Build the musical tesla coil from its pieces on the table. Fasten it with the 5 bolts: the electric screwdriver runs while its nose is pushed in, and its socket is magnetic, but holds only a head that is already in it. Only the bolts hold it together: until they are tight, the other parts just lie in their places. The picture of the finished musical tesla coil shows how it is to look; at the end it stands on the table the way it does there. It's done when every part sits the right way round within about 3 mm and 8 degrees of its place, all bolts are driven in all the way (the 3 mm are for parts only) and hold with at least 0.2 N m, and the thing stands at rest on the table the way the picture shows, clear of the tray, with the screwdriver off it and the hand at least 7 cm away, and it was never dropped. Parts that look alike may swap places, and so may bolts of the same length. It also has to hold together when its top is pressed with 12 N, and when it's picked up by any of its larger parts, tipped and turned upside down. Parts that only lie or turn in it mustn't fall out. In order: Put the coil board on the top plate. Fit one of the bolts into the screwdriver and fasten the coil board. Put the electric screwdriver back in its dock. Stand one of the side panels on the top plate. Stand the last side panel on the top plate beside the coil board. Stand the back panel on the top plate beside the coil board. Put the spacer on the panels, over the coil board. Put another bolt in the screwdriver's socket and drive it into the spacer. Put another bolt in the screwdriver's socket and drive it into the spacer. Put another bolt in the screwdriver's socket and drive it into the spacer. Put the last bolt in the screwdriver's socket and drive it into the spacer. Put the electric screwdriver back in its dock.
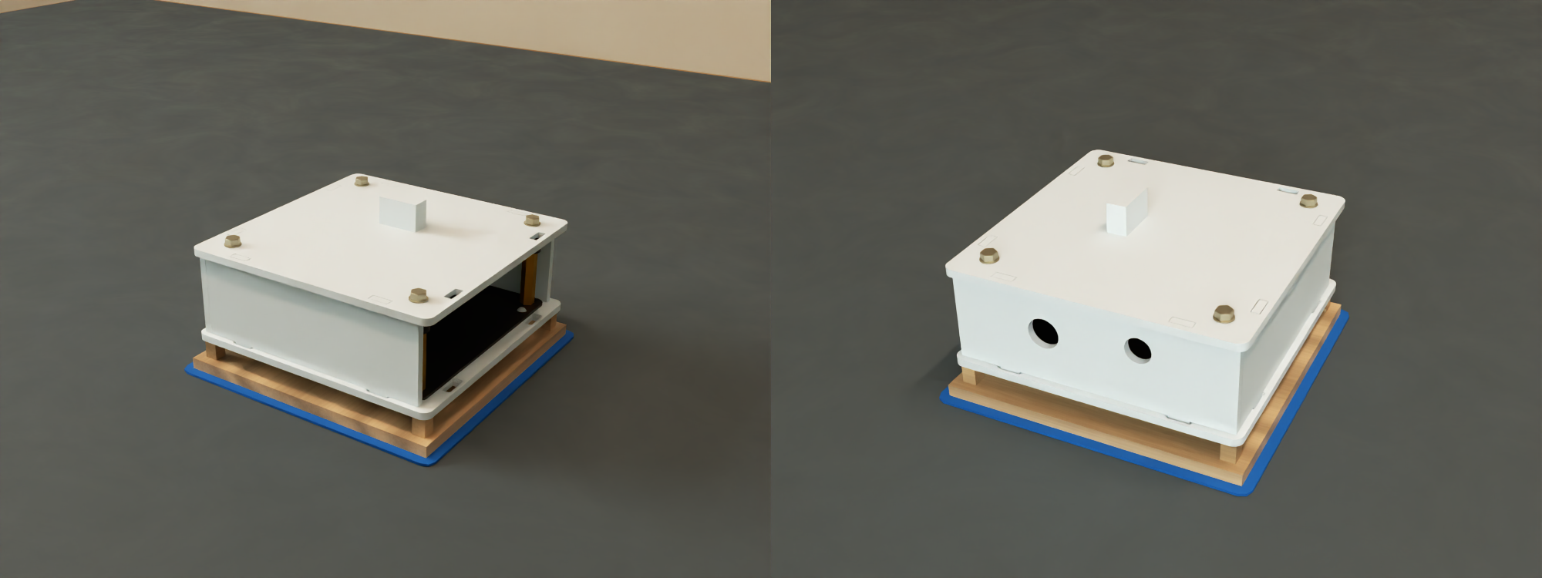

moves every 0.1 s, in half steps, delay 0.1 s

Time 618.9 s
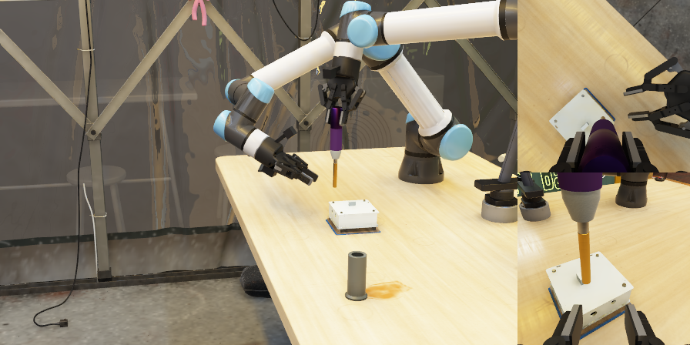C516 R530631706581543460458496409038 L548590699481595477418498558031

R459504569488520474500 L499496401
R461502565489516475500 L501496399
R469502553493512480500 L501494399
R477502538495508485500 L501496399499500498500
R486500520495504491500 L499496401
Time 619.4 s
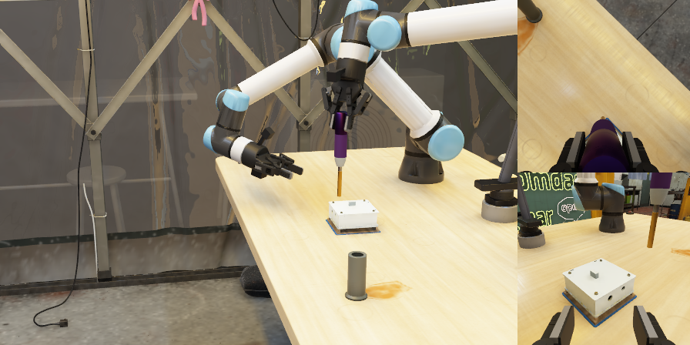C516 R521632722580521444443499418050 L547589672481596477418498558031

L499494401
L500494398
L499496401
L498496399
L498494399
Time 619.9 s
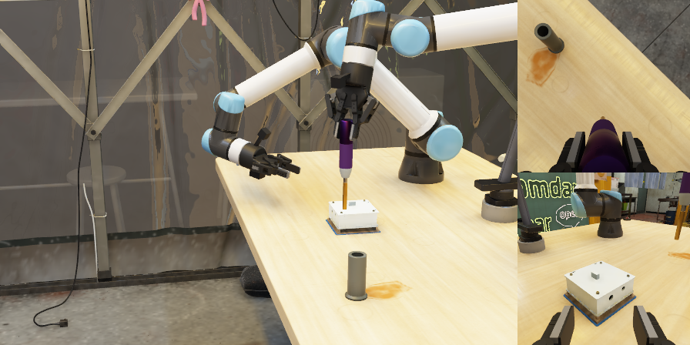C516 R519632724580518443442499418050 L547588644482596477419498558031

L499496401
L499496401
L499496401
L499496401
L499494401
